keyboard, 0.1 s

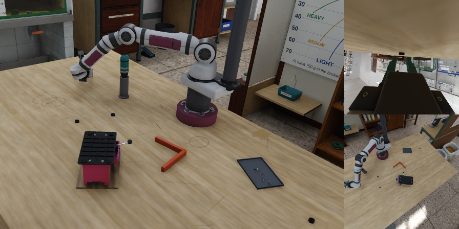R -353 677 1544, -6 42 91, -100 0 -6, 26. Camera 699, 5 49 87, 100 -9 0

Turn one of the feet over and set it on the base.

> f2
